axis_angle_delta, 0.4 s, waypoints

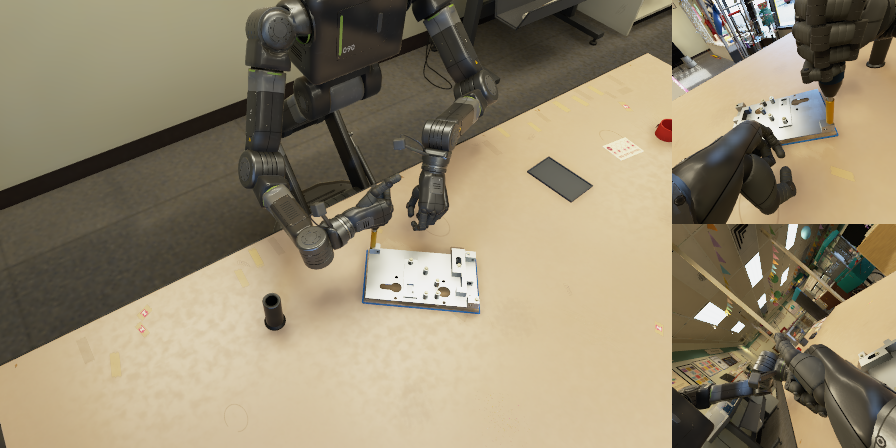R 421 -177 205, -67 74 7, 74 66 14, 0, tips 67 94 79, 22 33 68, 5 28 63, -11 25 60, -27 39 74. L 462 -105 50, -15 -28 -95, -92 39 3, 5, tips 18 -32 106, 18 -62 108, 7 -43 74, -9 -40 66, -21 -39 59. Base. Camera 1072 -720 1057, -54 35 -77, 54 84 0

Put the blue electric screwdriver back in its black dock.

right position: 0.2 -0.1 1.2; rotation: 0.96 0.07 0.26 1.0; thumb: -0.2 0.1 0.1; index: 0.0 0.1 -0.5; middle: 0.0 0.4 -0.5; ring: 0.0 0.3 -0.6; little: 0.0 0.0 -0.3
left position: 0.0 0.0 0.0; rotation: -0.66 0.75 -0.09 0.3; gripper: 0.5; thumb: 0.0 0.1 0.1; index: 0.0 -0.1 0.0; middle: 0.0 0.0 -0.1; ring: 0.0 0.0 0.0; little: -0.1 0.0 -0.1
base: 0.0 0.0 0.0
